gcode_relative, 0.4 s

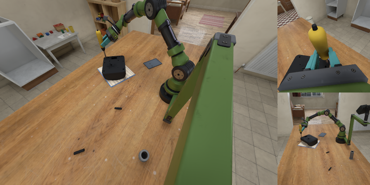R 589 -34 196, 49 70 -52, 82 -57 1, 33. Camera 16 436 537, 29 -51 -81, -87 -49 0

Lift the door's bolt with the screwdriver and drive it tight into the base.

G91 G1 X0.3 Y0.7 Z-0.6 A0.0 B0.0 C0.0 S1.4
